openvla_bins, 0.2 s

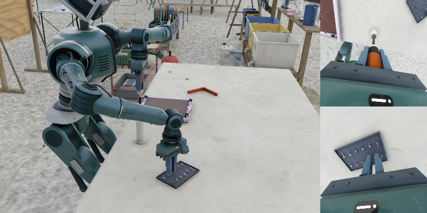R 40 235 1190, -1 91 41, -75 26 -61, 9. L -84 -86 1342, -1 91 41, -17 40 -90, 30. Base. Camera 738, 1 -91 -41

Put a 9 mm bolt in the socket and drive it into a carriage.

128 129 127 128 114 122 22 128 128 128 128 128 128 0 128 128 128
